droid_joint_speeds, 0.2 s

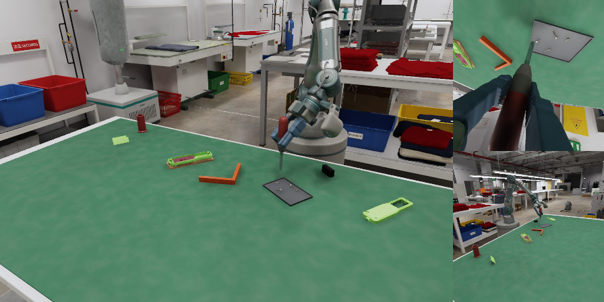R joints -22 7 128 -70 38 110, 533 50 161, 59 -38 -71, 53 85 -1, 32. Torso joints 14. Base. Camera 1448 383 588, -78 -47 -43, -50 86 -2

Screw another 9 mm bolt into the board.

[0.00, 0.13, 0.08, -0.28, -0.07, 0.35, 0.78, 0.000, 0.000, 0.000, 0.00]
